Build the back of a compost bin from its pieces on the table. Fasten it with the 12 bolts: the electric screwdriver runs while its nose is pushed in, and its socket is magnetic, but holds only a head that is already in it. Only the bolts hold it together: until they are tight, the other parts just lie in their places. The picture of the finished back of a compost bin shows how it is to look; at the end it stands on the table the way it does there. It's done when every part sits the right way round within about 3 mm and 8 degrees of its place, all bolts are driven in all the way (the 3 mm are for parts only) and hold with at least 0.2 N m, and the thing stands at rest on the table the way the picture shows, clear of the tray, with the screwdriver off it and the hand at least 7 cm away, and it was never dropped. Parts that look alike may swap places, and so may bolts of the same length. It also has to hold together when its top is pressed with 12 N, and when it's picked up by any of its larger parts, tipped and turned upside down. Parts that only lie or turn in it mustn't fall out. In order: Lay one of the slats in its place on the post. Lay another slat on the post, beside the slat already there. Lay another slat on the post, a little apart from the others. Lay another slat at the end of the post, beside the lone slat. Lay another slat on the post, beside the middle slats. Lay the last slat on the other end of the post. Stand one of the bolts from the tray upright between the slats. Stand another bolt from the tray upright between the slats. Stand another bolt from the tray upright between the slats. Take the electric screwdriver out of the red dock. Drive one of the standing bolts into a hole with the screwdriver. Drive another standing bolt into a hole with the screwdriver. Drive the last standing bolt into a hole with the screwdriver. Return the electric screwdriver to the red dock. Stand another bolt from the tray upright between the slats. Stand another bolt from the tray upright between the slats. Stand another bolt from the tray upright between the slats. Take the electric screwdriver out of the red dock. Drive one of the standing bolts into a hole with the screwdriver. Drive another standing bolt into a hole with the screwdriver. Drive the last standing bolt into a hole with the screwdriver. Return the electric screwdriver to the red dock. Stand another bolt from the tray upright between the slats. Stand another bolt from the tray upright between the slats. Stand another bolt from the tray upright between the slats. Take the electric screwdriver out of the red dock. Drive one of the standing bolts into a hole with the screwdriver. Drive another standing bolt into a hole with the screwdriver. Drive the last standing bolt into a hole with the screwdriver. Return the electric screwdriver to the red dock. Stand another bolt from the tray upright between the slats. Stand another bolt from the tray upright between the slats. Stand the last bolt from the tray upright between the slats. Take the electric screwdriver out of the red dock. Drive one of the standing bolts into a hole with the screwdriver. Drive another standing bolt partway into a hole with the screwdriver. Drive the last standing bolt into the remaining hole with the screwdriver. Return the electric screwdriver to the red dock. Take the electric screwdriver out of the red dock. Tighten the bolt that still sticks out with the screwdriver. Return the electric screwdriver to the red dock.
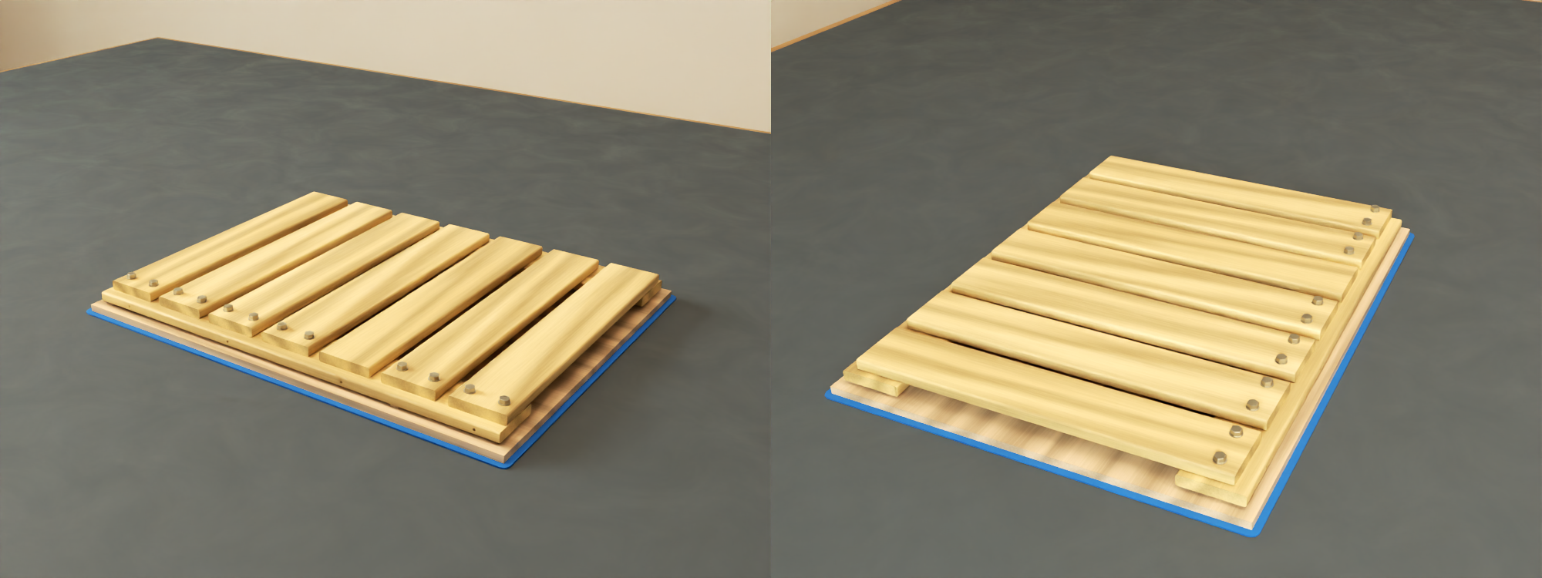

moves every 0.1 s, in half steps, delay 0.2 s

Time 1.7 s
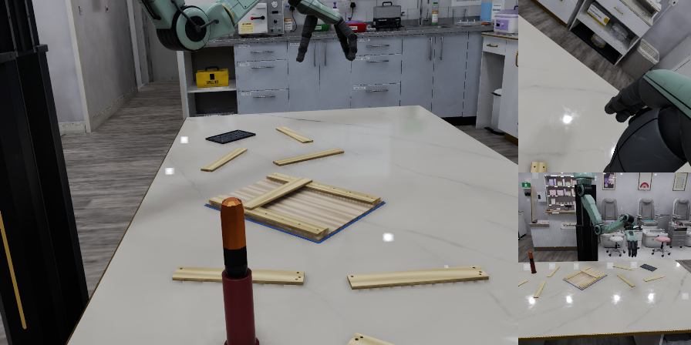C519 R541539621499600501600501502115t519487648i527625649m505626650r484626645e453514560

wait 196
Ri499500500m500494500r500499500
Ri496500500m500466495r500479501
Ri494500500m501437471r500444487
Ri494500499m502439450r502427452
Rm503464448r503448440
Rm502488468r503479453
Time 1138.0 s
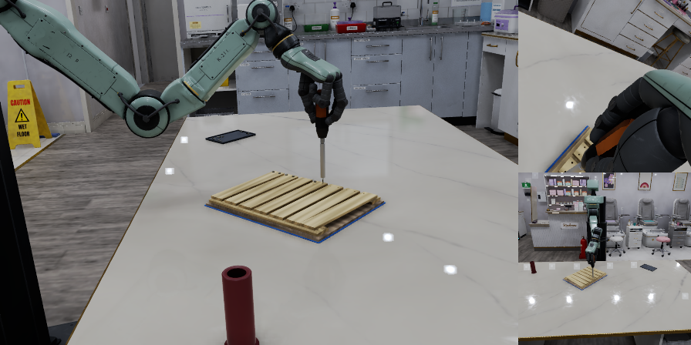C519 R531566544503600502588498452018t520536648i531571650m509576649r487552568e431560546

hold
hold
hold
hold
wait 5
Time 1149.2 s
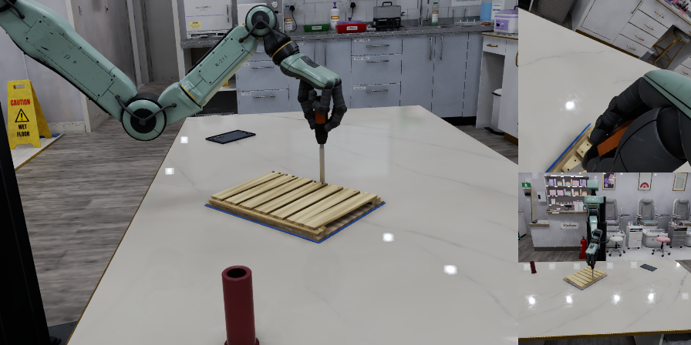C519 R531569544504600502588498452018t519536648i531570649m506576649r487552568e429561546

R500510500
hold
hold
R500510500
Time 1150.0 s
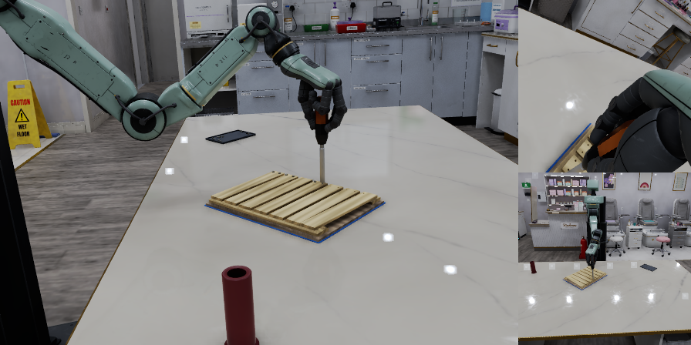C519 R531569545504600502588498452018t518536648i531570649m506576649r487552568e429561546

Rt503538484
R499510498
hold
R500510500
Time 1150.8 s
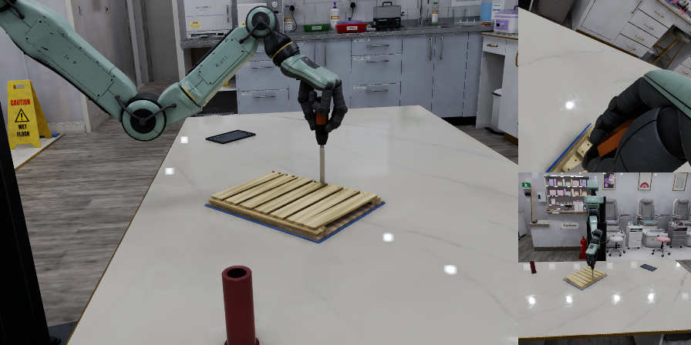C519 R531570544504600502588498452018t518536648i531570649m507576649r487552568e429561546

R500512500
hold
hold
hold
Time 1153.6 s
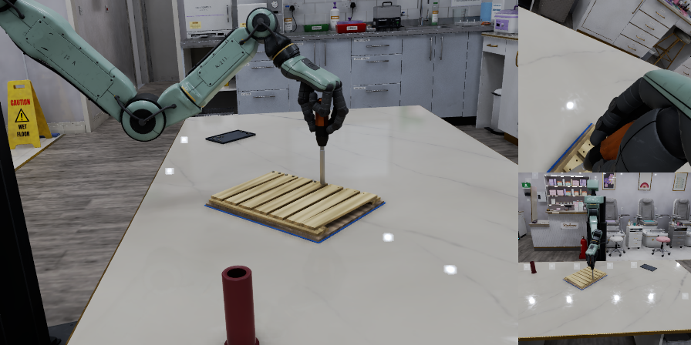C519 R531571545504600502588498453014t506538646i529562647m508580650r487552568e429562546

R498510497t521537485
Rt522537485i499497499
Rt525536485i499500500
R498512497t527537485i500501501
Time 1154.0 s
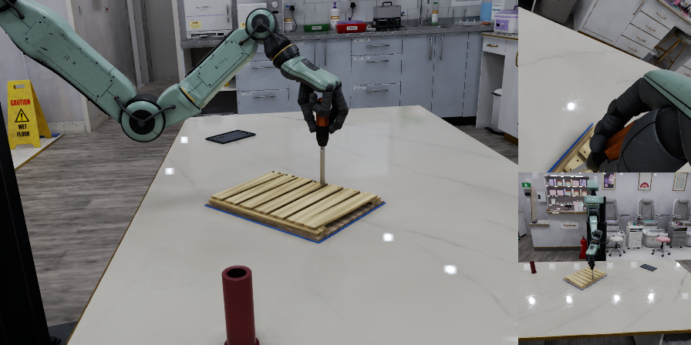C519 R531571545504600503588497453010t504540645i529558645m515579649r487552568e429562546

Rt524537484i499498499m492471486
R498510501500502503500t523537484i498496498
Rt523537484m491472487
R500512500t524537483
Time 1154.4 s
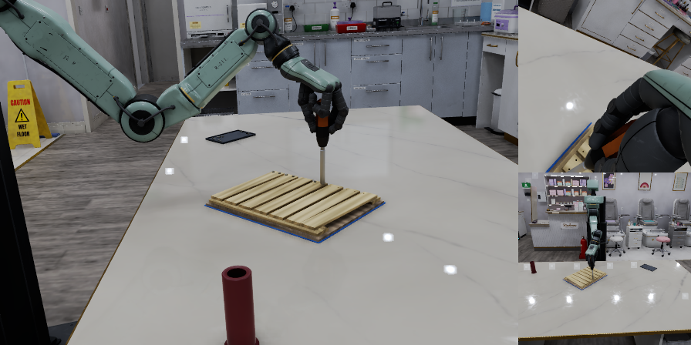C519 R531571544504600502588497452013t511539647i530562647m515580650r487552568e429562546

Rm493469485
Rt509537484i498488496
Rt496530487i498485495m501477488
Rt487519492i498486495m499487496
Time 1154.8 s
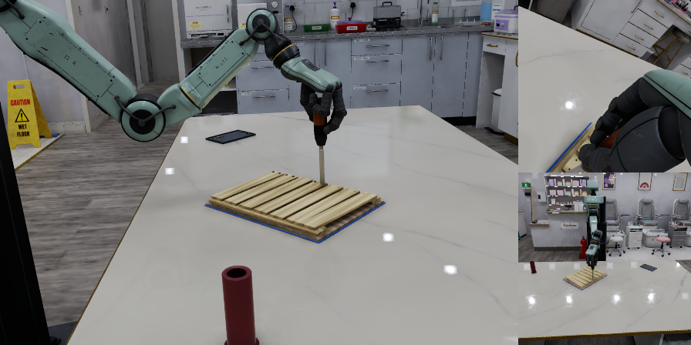C519 R531571544504600501588497452000t538555641i529564647m507567646r487552568e429562546

Ri498487494m498487495
Rt488522490i497486494m497485494
Ri498485494m500485494
Rt489523489i498485493
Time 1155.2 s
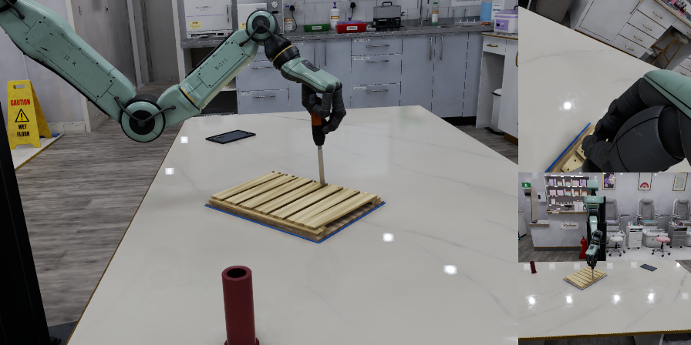C519 R532571544505600501588497452000t537554643i529563648m507568647r486552568e428562546

Rm500484493
Rt489524489i497484493
hold
hold
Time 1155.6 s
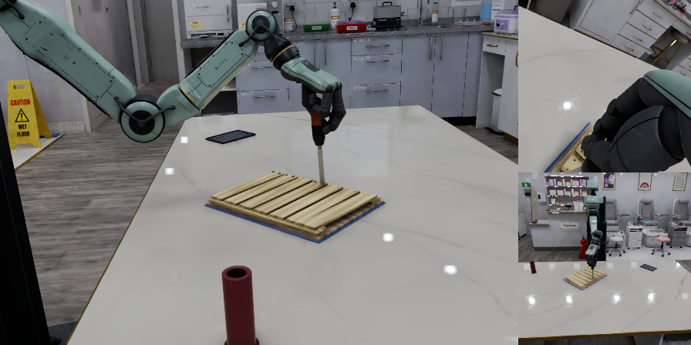C519 R531571544504600501588496452000t537553643i531563648m509568647r487552568e428562546

Rt489525488m498483493
hold
hold
hold
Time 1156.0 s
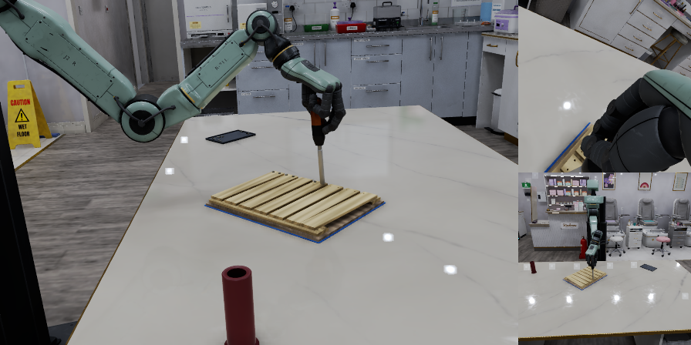C519 R532571544505600501588496452000t537553643i531563649m507567647r487552568e428562546

hold
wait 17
R500508503
R502506506500500507500
R506506508500502510500
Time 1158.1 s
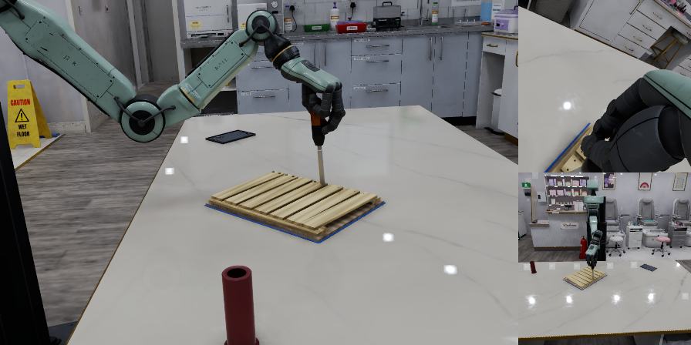C519 R532571544505600501588496452000t537553643i531563649m506567647r487552568e428562546

R507504510500502510500
R507504510499500508500
hold
hold
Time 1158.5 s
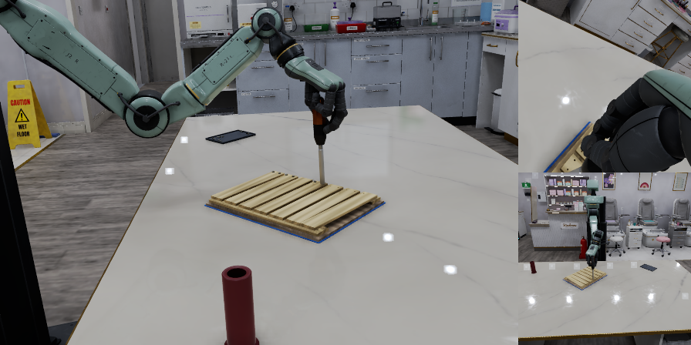C519 R533571545500600498587499451000t537553643i531563649m506567648r487552568e432559548

hold
R498504504
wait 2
R498506504t492522490i496486493m500486493r500499500
Rt490506498i498499498m501498498r500497503
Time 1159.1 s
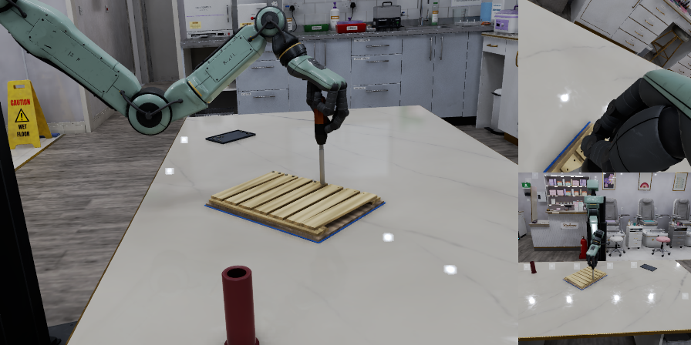C519 R533571545499600498587500451000t537553643i531563649m506566648r487552568e432559548

Rt487484505i501513501m501512502r500495506
Rt487474506i502519502m502518503r500498506
Rt486471505i501519501m502518502r500499506
Rt484477502m501509501r501500505
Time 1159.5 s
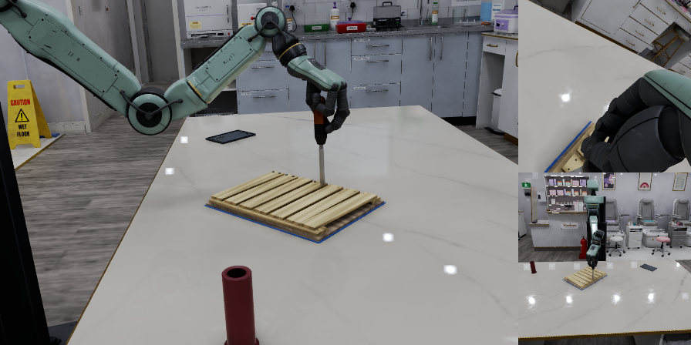C519 R533571546499600499588500452014t533542647i531574650m507576649r486548572e432558548

Rt485486499i499504500m500502500r500500508
Rt494499499r500500505
Rt498504500
Rt501507500
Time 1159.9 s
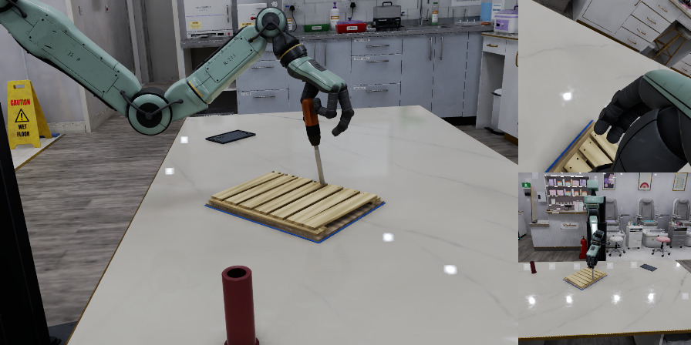C519 R533572546498600499587501451046t516520648i530585650m508585650r487548580e432559548

Rt501507500
Rt502508500r500500499
Rt502508499
Rt502508499
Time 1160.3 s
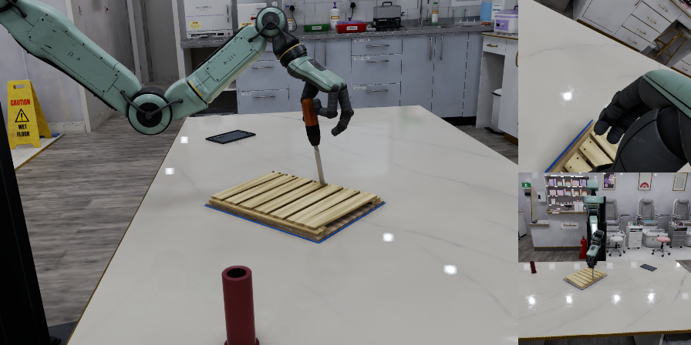C519 R533572546498600499587502452042t518523649i530584650m508585650r486549581e432558548

hold
Rt500506499r500499500
Rt500506499
hold
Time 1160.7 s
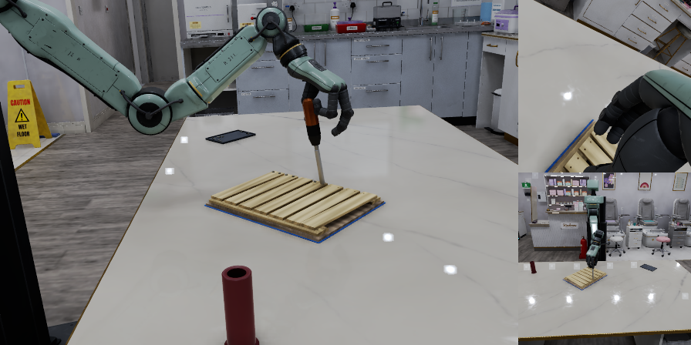C519 R533572546498600499587502452039t520527649i530584650m508585650r486549580e432558548

Rt499506499
hold
Rr501499499
hold
Rt498506499
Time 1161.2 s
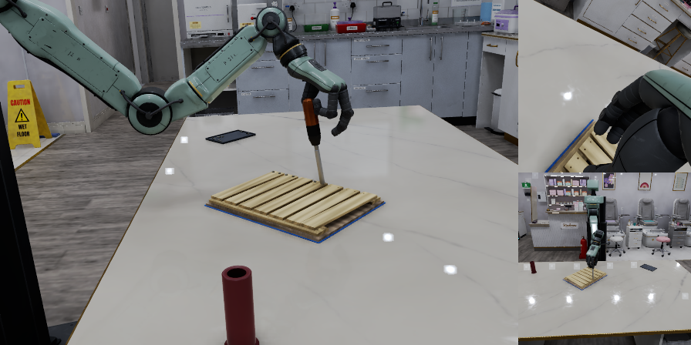C519 R533572546498600499587502452039t520527649i530584650m508585650r486549580e432558548

hold
Rr500499500
hold
Rt497506499
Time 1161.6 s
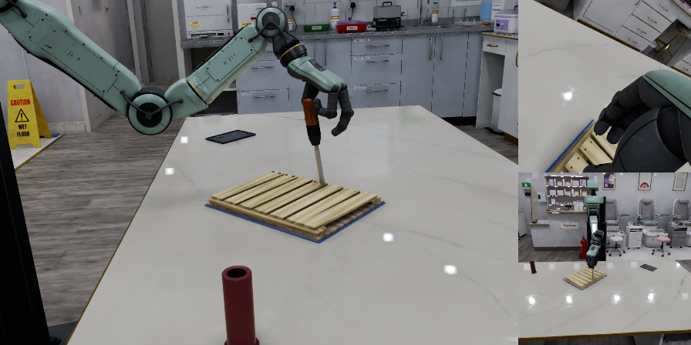C519 R533572546498600500587502452038t521527649i530584650m508585650r487549580e432558547

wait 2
Rr500499500
Rt497506499
hold
R499498498t496507499r499499499
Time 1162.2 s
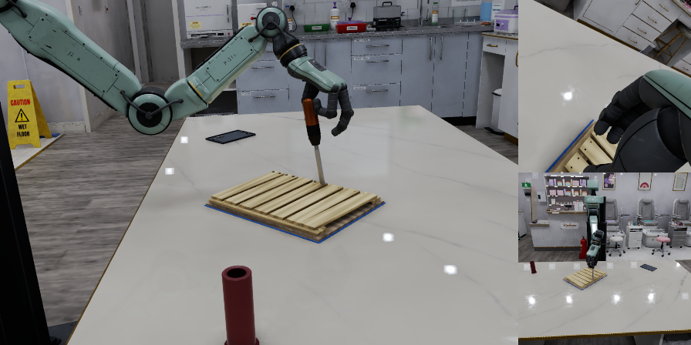C519 R533572546498600500587502452039t520527649i530584650m508585650r487548580e432558547

R492494496500500497500
R488490494502500496500
R488486494503500498500
R489488496r501500500
R493496498t499501500
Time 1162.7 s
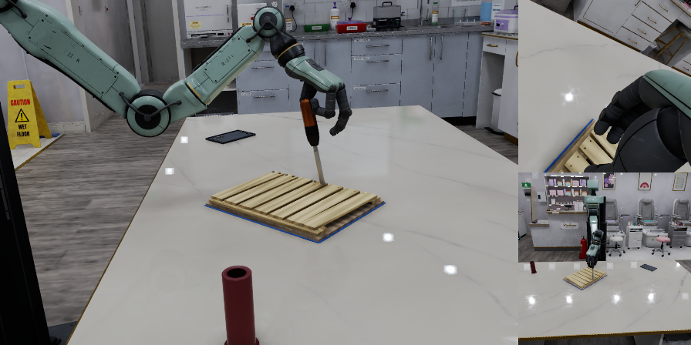C519 R532570545499600501587501452035t518531648i530584650m508585650r486548579e431560547

R497500500500500500500t502496501
Rt503494501
R500500500
hold
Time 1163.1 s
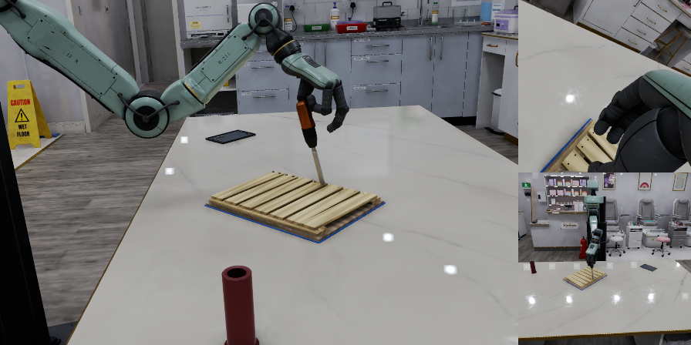C519 R530569545500600502587501452034t518532648i530584650m508585650r487548579e431560546

hold
hold
hold
hold
hold
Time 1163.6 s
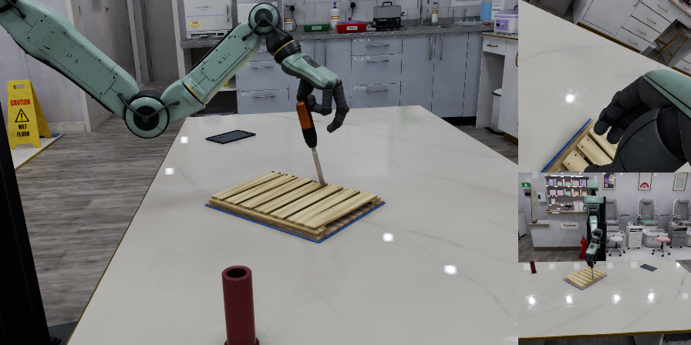C519 R530569545500600502587501452038t519528649i530584650m508585650r487548579e431560546

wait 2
Rt500504500i500497500m500497500
Rt500506500i500495500m500495500
Ri500495500m500495500
Rt500505500i500495500m500495500
Rt500504500i500495500m500495500
Rt500504500i500495500m500495500
Rt500505500i500494500m500495500
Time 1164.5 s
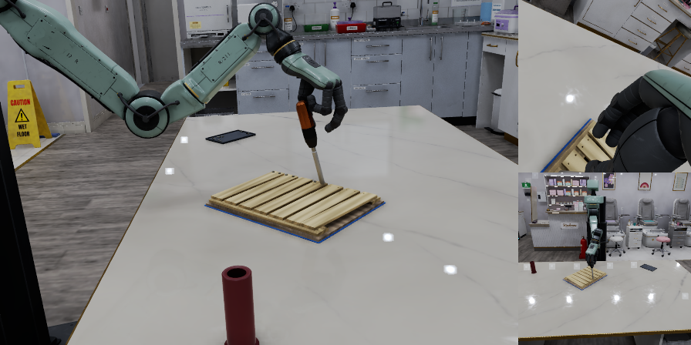C519 R530569545500600502587501452025t520535649i530578650m508579650r487548579e431560546

Rt500505500i500494500m500495500
Rt500505500i500494500m500495500
Rt500505500i500494500m500495500
Rt500505500i500494500m500495500
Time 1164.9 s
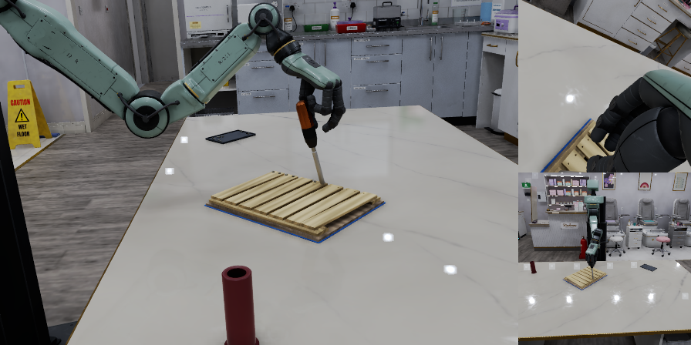C519 R530569545500600502587501452012t520540649i530571650m508572650r487548579e431560546

Rt500505500i500494500m500495500
Rt500505500i500495500m500495500
Rt499505500m500495500
Rt500509497i499494498m500496498
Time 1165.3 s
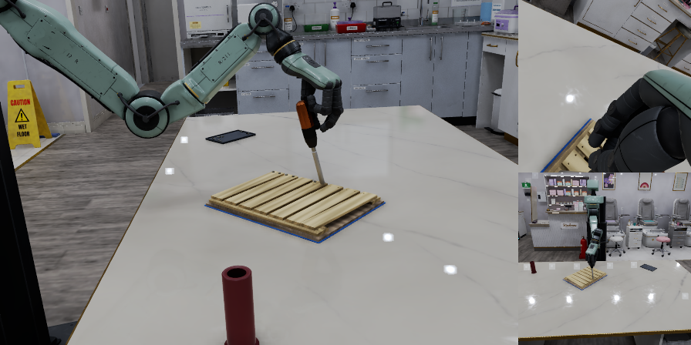C519 R530569545500600502587501452000t520546649i531564651m508566650r487548579e431560546

Rt502521492i498489496m499490495r500501497
Rt503525490i497488495m499488494r500500496
Rt506538480i495481491m498482490
Rt505533483i495484492m499485491r500500497
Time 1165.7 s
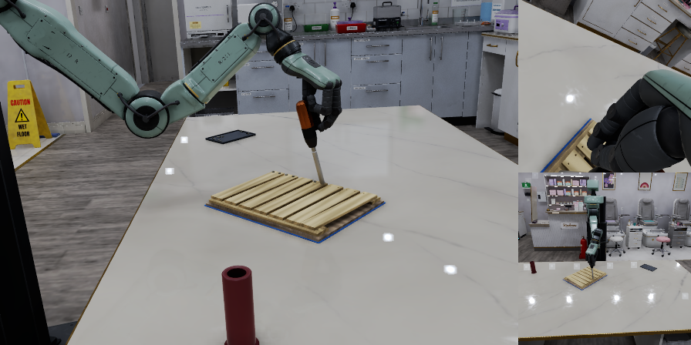C519 R530569545500600502587501452000t519552648i531561650m508561649r487548578e431560546

Rt503524489i497487494m499489494r500500497
Rt504528487i498484493m499487493r500500497
Rt506535480i496480490m500484490r500501497
Rt504527487i495486493m498488493r500501497
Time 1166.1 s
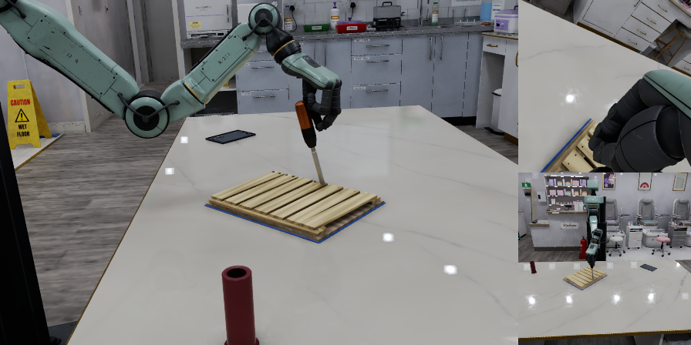C519 R530569545500600502587501452000t519554647i530561650m507560649r487548574e431560546

Rt503525488i494488494
Rt506534481i494482491m500484490r500501498
Rm502487492r500501498
Rt506532482r500501498
